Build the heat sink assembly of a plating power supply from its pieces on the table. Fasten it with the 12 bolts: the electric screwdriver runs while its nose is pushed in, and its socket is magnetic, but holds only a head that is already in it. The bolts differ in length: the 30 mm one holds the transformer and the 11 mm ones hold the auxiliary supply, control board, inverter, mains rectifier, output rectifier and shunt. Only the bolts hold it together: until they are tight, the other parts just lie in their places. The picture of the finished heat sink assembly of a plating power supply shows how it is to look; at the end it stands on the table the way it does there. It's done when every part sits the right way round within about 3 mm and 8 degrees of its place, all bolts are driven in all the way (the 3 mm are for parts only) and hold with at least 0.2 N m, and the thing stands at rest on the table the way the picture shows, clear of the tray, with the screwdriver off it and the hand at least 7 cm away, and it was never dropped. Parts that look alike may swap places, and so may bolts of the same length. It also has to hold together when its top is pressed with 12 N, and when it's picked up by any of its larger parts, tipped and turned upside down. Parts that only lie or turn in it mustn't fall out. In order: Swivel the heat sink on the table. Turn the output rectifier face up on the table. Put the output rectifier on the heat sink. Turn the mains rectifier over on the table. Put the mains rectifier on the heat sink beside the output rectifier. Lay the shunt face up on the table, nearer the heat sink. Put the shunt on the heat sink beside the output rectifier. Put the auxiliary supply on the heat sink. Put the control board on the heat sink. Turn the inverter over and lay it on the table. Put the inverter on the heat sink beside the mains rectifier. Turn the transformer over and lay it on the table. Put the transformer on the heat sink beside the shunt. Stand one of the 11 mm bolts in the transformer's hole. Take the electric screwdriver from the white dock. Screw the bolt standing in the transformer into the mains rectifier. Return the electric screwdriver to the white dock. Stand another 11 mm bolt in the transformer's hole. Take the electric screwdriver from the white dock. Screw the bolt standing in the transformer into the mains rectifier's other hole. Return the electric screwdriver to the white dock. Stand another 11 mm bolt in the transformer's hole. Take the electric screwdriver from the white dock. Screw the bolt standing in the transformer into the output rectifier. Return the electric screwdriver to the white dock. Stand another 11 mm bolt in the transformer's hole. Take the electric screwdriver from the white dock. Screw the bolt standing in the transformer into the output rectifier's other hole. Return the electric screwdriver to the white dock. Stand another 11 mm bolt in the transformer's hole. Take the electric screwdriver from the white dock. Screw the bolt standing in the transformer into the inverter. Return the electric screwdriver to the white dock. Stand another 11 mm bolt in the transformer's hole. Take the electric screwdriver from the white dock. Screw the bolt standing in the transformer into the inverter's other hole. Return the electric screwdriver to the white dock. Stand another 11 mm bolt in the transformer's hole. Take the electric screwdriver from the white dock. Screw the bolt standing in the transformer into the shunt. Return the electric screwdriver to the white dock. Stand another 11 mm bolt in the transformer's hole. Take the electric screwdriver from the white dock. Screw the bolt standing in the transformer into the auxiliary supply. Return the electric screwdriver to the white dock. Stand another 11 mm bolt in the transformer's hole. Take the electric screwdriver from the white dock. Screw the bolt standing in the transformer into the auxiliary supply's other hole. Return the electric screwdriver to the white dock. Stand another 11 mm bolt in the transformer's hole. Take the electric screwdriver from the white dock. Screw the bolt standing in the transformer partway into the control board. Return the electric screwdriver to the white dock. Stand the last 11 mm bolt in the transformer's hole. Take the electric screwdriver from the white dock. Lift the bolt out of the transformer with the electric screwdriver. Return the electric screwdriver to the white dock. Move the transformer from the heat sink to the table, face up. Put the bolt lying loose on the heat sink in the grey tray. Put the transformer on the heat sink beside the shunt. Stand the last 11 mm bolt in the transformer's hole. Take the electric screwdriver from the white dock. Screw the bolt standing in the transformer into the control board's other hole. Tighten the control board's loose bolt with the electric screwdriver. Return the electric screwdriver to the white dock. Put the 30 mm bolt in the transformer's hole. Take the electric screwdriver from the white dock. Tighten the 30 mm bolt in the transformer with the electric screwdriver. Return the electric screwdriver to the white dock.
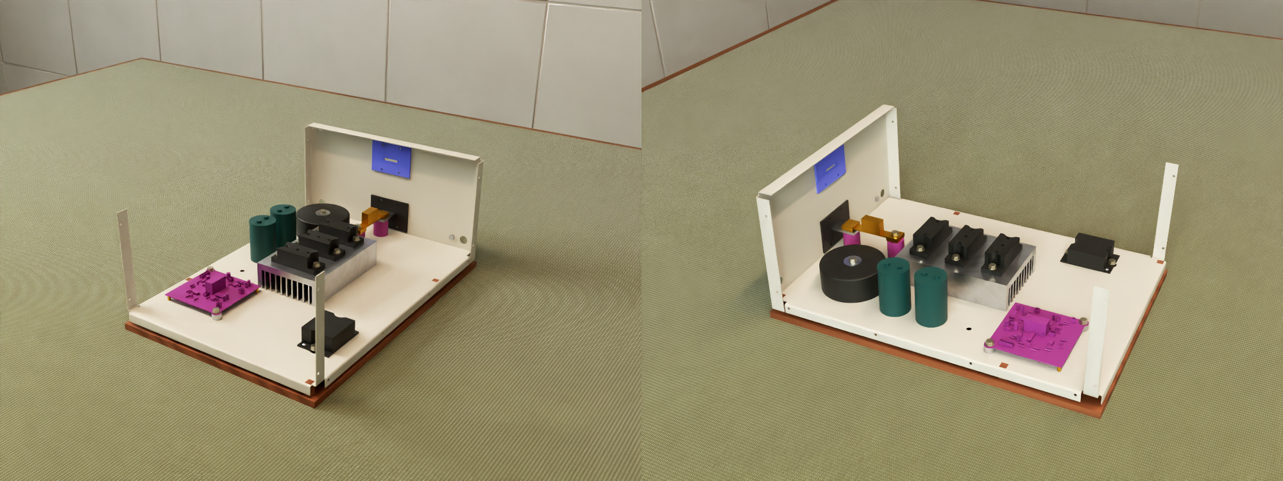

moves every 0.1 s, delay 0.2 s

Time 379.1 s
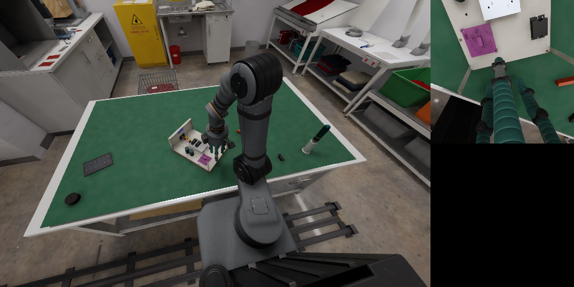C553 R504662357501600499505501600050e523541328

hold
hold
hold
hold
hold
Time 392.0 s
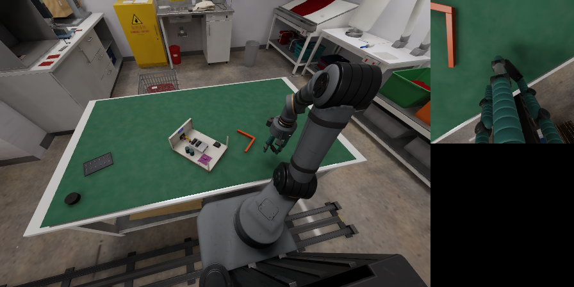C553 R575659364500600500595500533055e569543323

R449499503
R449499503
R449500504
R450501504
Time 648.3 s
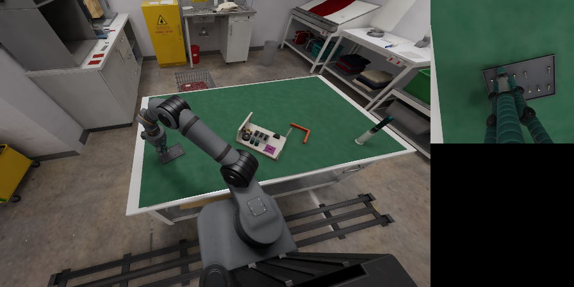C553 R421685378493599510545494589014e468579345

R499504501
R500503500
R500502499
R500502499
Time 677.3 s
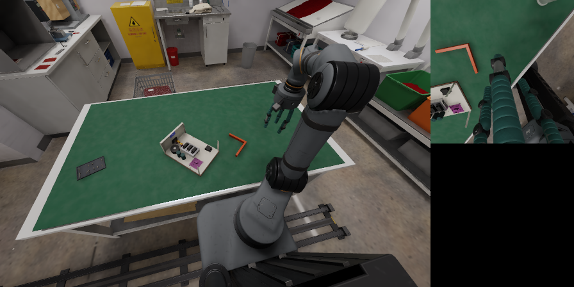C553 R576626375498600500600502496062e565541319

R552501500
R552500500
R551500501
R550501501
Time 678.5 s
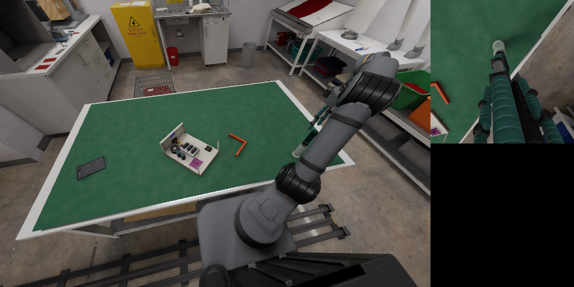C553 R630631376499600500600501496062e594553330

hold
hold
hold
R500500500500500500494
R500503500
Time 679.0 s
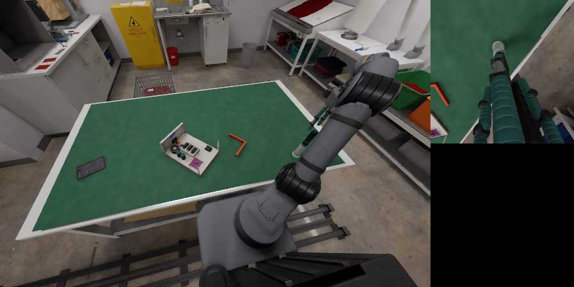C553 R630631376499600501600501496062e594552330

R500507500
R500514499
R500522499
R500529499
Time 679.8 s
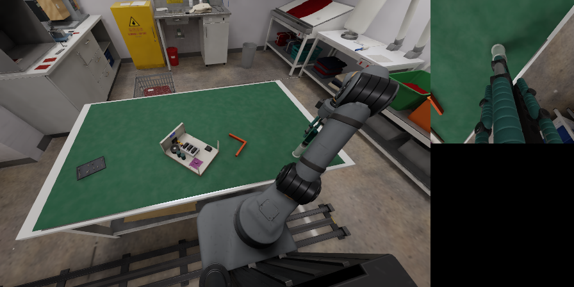C553 R630647376500600500600500497056e595554331

R500520501
R499512501
R500507500500500500460
R501504499500500500460
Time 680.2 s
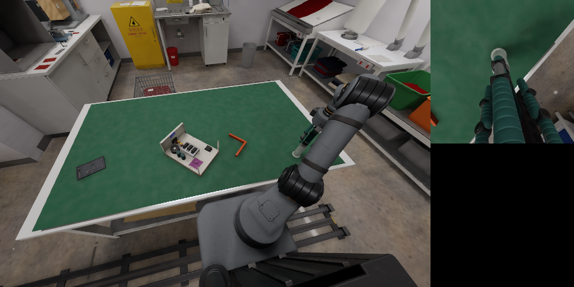C553 R630658376500600500600500497056e598557333

R500502500500500500460
R500500500500500500460
R500500500500500500461
hold
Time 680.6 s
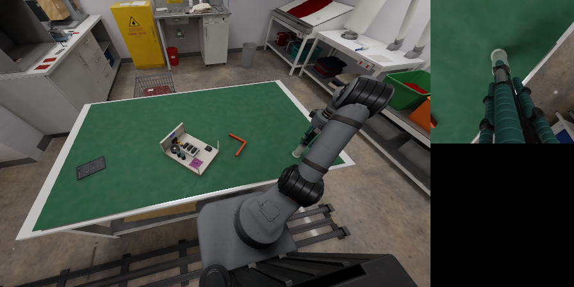C553 R630660376500600500600500497034e599558334

hold
hold
hold
hold
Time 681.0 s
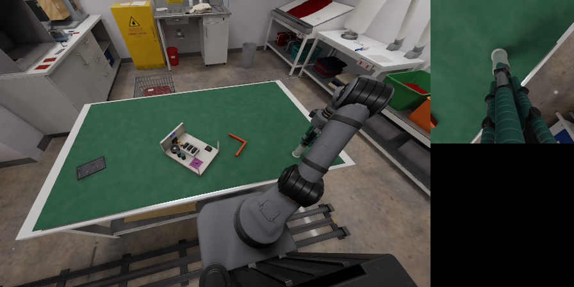C553 R630660376500600500600500497030e599558334

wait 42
R501499500
R501497500
R501493500
R500487500
R499480500
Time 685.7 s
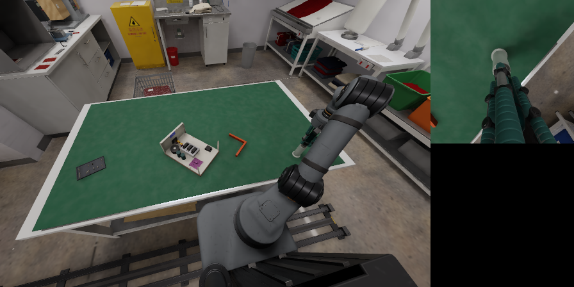C553 R630659375499600500600501497030e599558334

R499474500
R499469500
R500467499
R500467500
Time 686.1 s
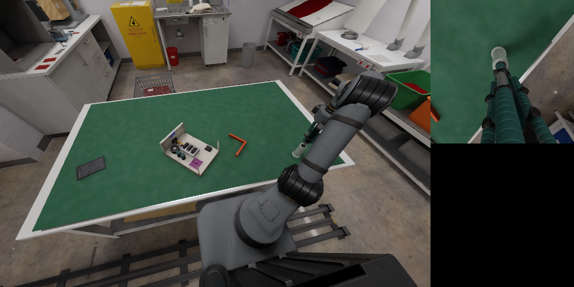C553 R630651376500600500600500497030e597555332

R499470500
R499475500500500500500
R500483501
R500491501
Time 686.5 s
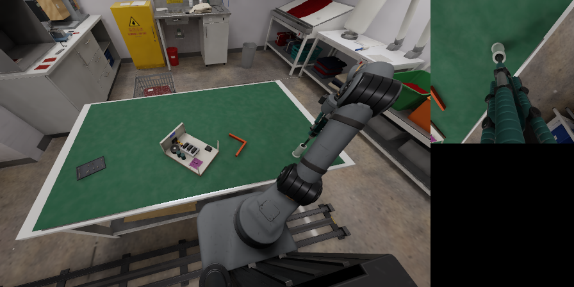C553 R630637375500600500600500497030e595553330

R500497500
hold
hold
hold
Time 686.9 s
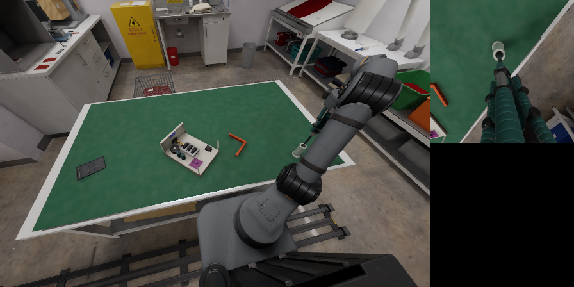C553 R630633376500600500600500497030e594552329

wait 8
R495496500
R489493500
R477489501
R466485501
R457483501
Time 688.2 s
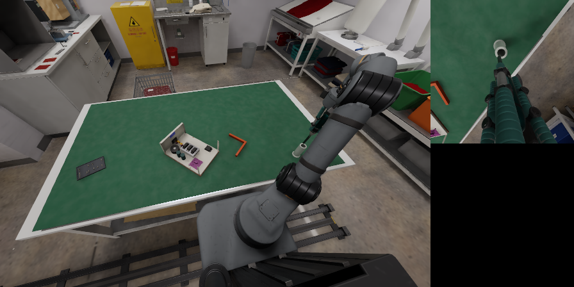C553 R627631376500600500600500497030e592551329

R452483501
R450486501
R449491501
R449496501
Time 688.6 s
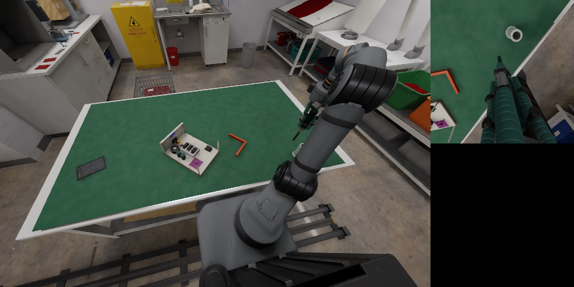C553 R608624376500600501600500497030e581545325

R448499502e479495493
R448500502
R448500501
R448499501
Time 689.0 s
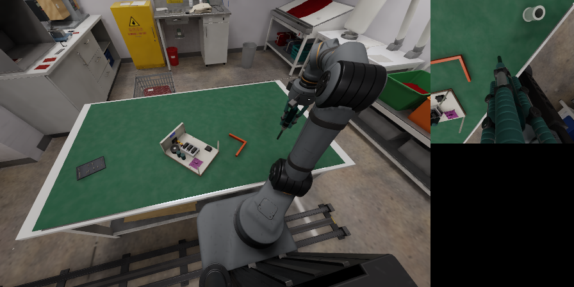C553 R585623377501600500600499497030e570542321

R448498502
R449498501
R449499501
R448500501
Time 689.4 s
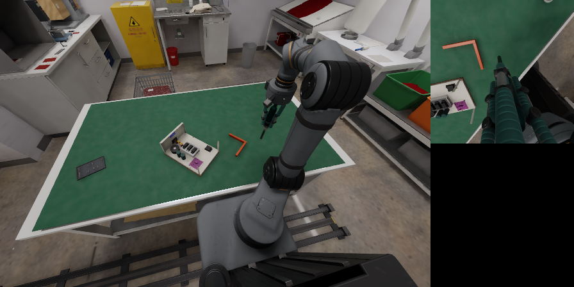C553 R563623377500600500600500497030e560540319

R448500501
R448500501500500500500
R449499501
R449499502
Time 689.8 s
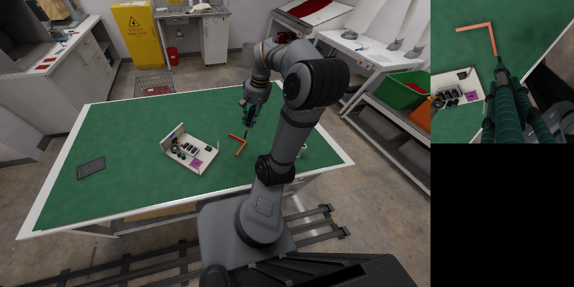C553 R540623377501600500600499497030e551540320

R448499502
R448499502
R448498501
R448498500
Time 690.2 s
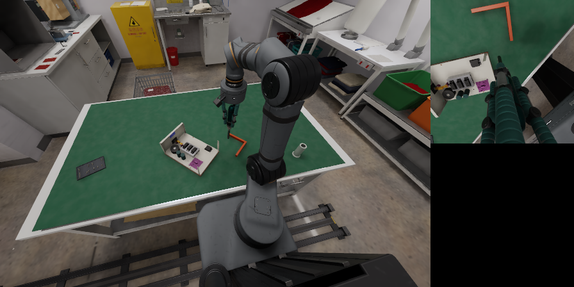C553 R517623378501600499600499497030e540540324

R448499500
R448500500
R449500501
R449500502
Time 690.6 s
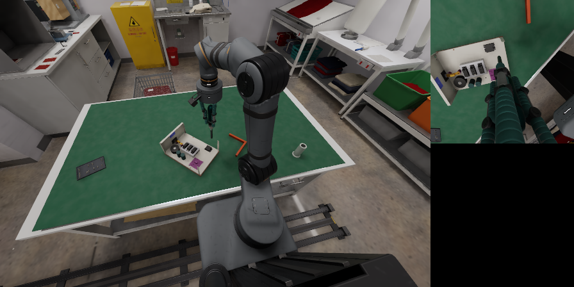C553 R494623378501600499600499497030e527542329

R449499502
R450502502
R452507502
R456516502
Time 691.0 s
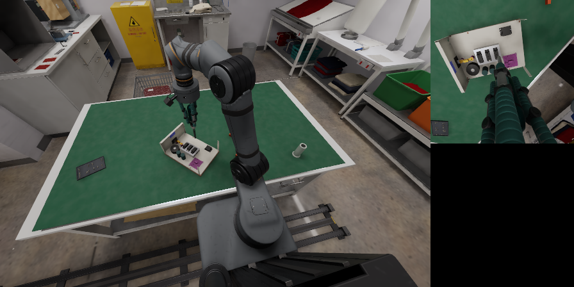C553 R472623379501600499600499497030e512546335

R459525502
R461530502
R463532501
R468530501
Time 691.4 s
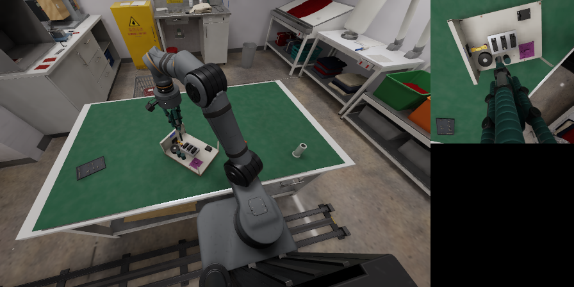C553 R452632379502600499600498497030e496552340

R475525501
R485517501
R494509501
R499503501
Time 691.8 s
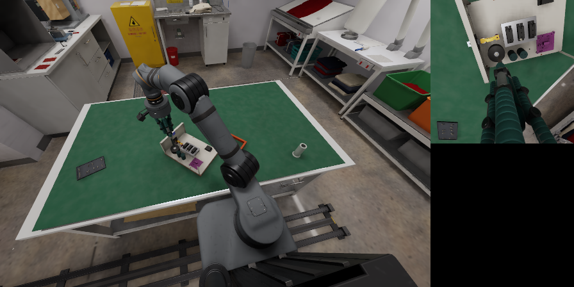C553 R439644380502600499600498497030e484560343

hold
hold
hold
hold
hold
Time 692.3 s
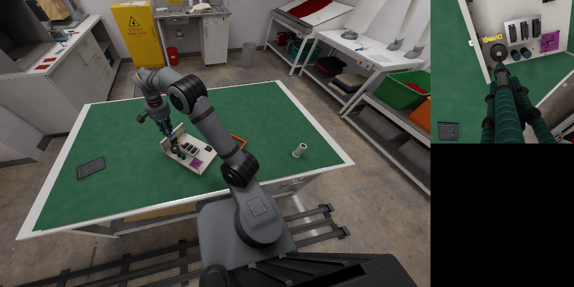C553 R438646380501600499600499497030e482562343

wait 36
R500500499
R501501499
R501502500
R501502501
R501503501
R502504501e502505503
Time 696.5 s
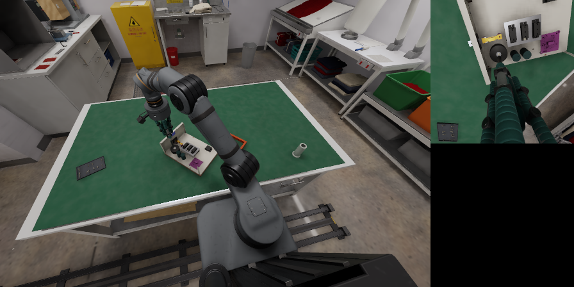C553 R439647380501600499600499497030e483562343

R502504500
R501502500
R500500500
R500501500500500499500
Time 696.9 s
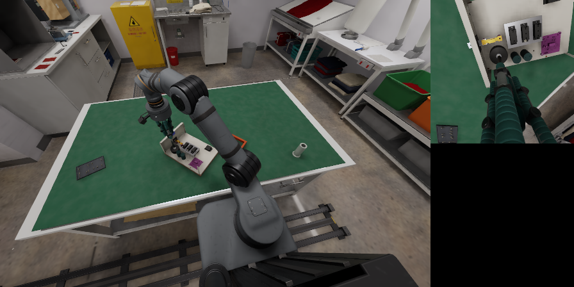C553 R439648380501600499600499497030e483563344

hold
R500500500
R500500500
hold
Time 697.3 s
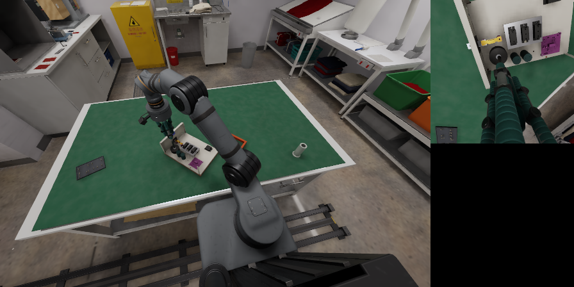C553 R439649380502600499600498496030e483563344

R500500500
R500501500
hold
R500499500
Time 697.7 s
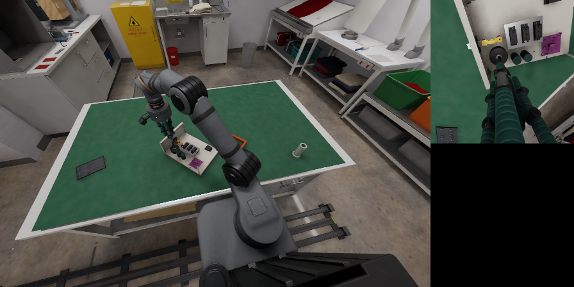C553 R439649381502600499600498496030e483563344

hold
hold
hold
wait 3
R500501499
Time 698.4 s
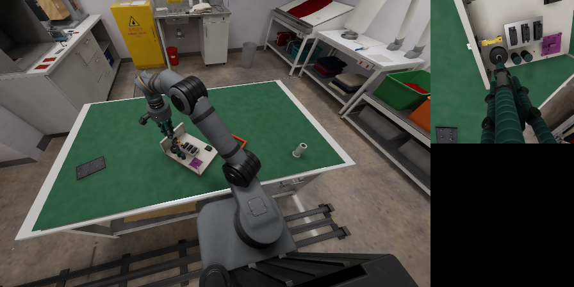C553 R439649381502600499600498496030e482563345

R500503499
R500505500
hold
hold
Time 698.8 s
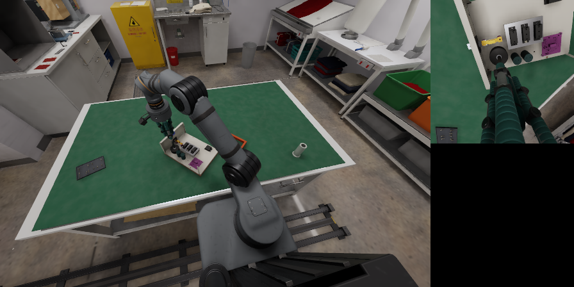C553 R439650381502600500600498496030e482563345

hold
hold
hold
hold
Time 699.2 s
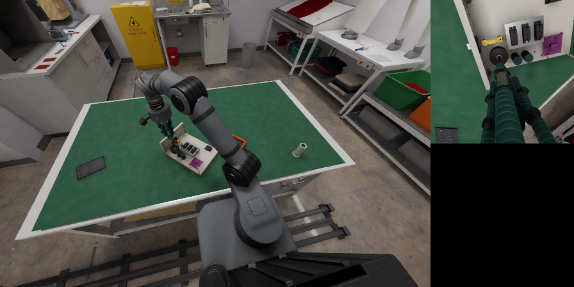C553 R439650381501600499600498497030e482564345

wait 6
R501501500
R501500500
R500498499
R500495499
R500490499
R503487499
R508482500
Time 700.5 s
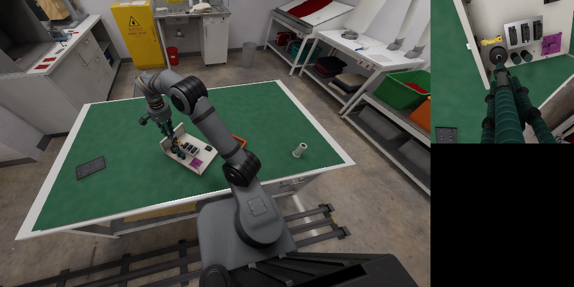C553 R439649380502600499600498496030e483563344

R515478502
R526476504
R535479505
R539489506
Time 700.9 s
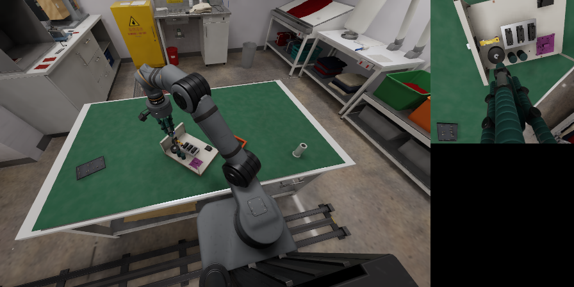C553 R443642380501600500600499497030e486560343

R539500505
R532509504
R523513503
R513511502
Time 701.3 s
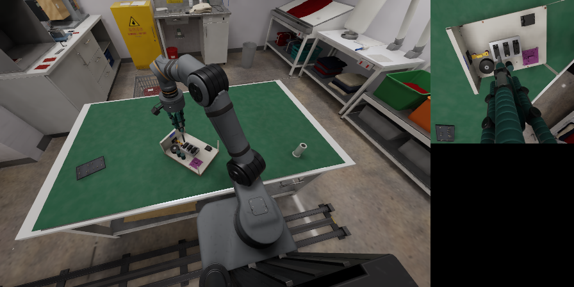C553 R458638383501600500600499497030e498553342

R506506501
hold
hold
hold
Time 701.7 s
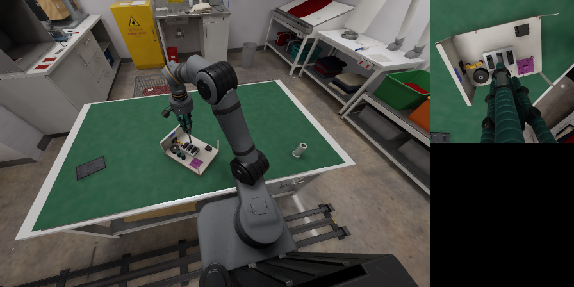C553 R465642384502600499600498497030e503553343

hold
hold
hold
hold
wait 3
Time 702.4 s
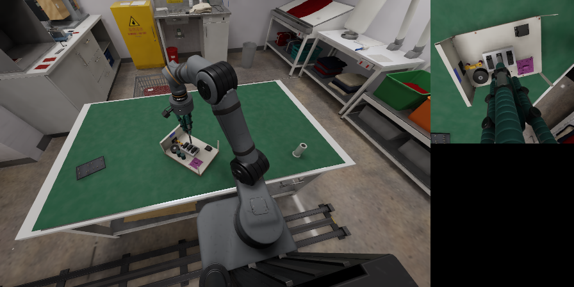C553 R465642384502600499600498496030e503553343

hold
hold
hold
hold
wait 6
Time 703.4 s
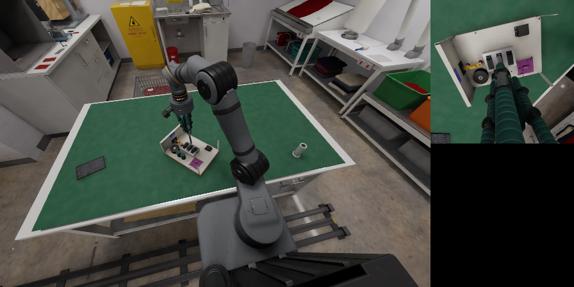C553 R466642384502600499600498496030e503553343

hold
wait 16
R500500500
R500501500
R500502501
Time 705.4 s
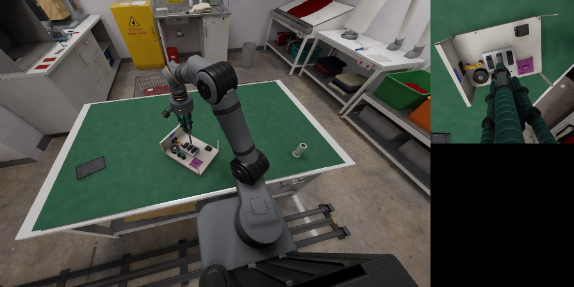C553 R465642384502600499600498496030e503553343

R500502502
R500503502500501501500
R500503501
R501502500
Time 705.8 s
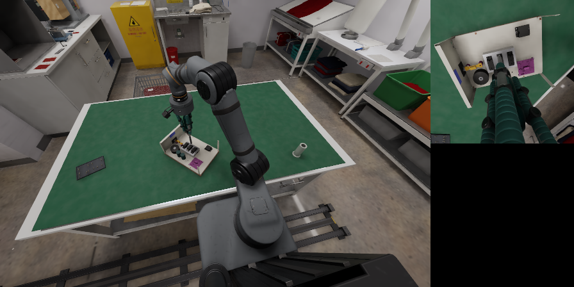C553 R465643385502600499600498496030e502553343

hold
R500500500
R500500500
R500501500
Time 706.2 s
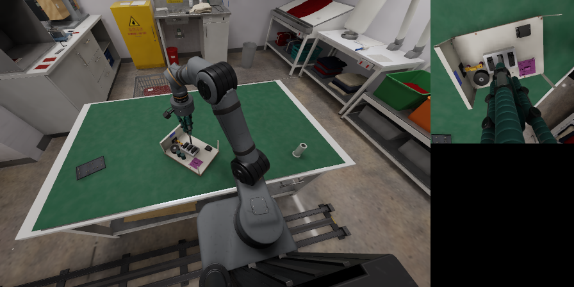C553 R466645385501600499600499495030e503553344

hold
R500500499
R500500499
hold
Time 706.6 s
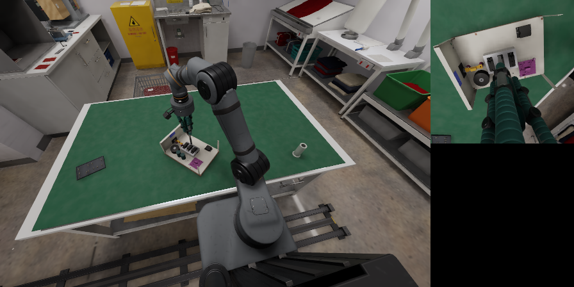C553 R466645385501600499600499496030e503553344

R500501500
hold
R500500500
R500499500
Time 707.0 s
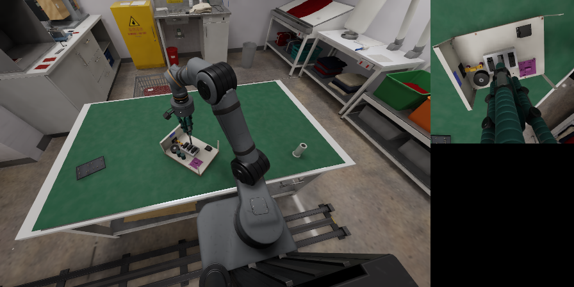C553 R465646385501600499600499496030e503554344

hold
hold
hold
hold
hold
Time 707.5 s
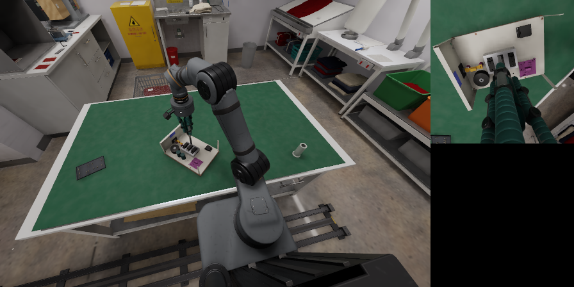C553 R465646385501600499600499496030e503554344

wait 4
R500498499
hold
R501498497
R502499497
hold
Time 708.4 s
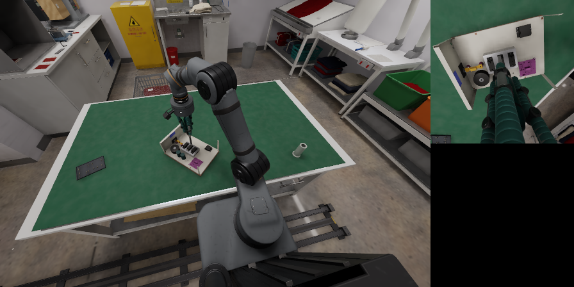C553 R465646385501600499600499496030e503553344

hold
hold
hold
hold
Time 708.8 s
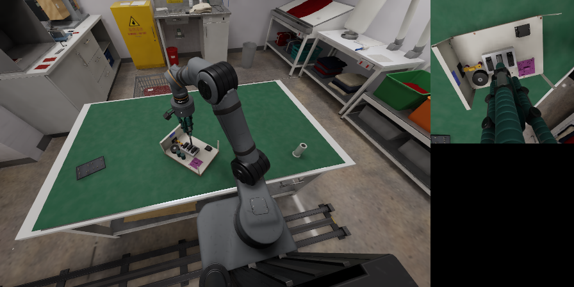C553 R466646384501600499600499496030e503553343

hold
R500500500
hold
R500500500
R500501500
hold
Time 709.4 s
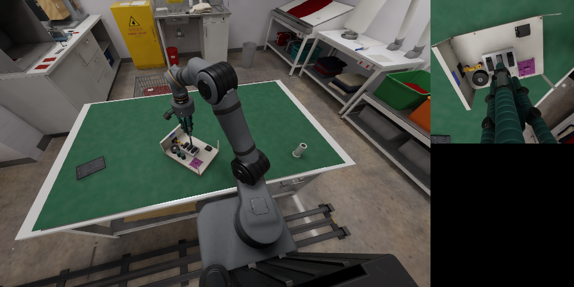C553 R466646384501600499600499496030e503553344

hold
R500500500
hold
R500500499
